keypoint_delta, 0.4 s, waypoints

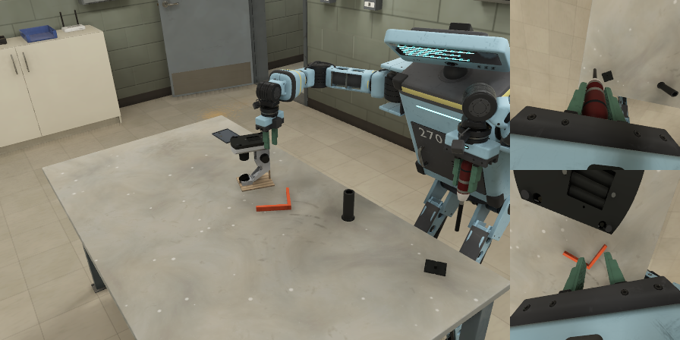R 13 770 1617, -1 100 0, 67 0 74, 35. L 470 600 977, 0 100 0, -55 0 84, 31. Base. Camera 983, -3 48 88, 100 6 0

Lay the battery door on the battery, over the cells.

R560524427531500485472499512 L500499500506500492495500509 B500500500
